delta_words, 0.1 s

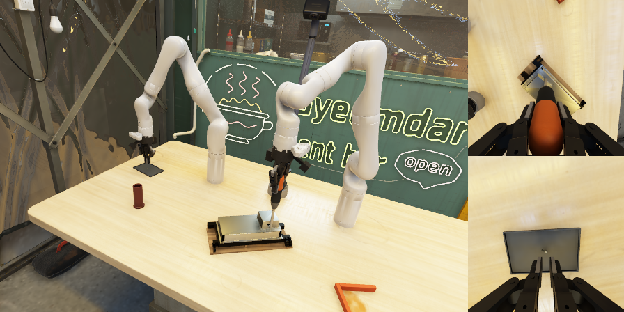R -417 660 1317, 0 100 0, -78 0 63, 12. L 191 464 806, 0 100 0, -56 0 -83, 35. Camera 1484, 3 42 91, 100 -8 0

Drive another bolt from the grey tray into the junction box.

R tipaway 0 L right 1 down 1 close 9
